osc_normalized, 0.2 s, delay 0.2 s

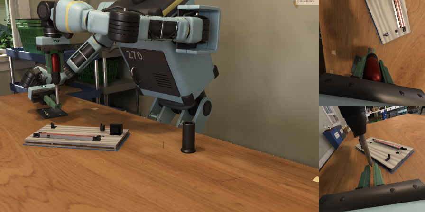R 487 -86 75, 1 94 -35, 100 -1 0, 10. L 486 -72 212, 1 -1 -100, 100 -6 1, 33. Base. Camera 1118 1070 409, -69 -67 -26, -69 72 0

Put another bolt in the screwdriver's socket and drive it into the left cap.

[-0.009, -0.119, 0.003, -0.099, 0.102, -0.042, 0.82, 0.000, 0.000, 0.000, 0.000, 0.000, 0.000, 0.59, 0.000, 0.000, 0.000]
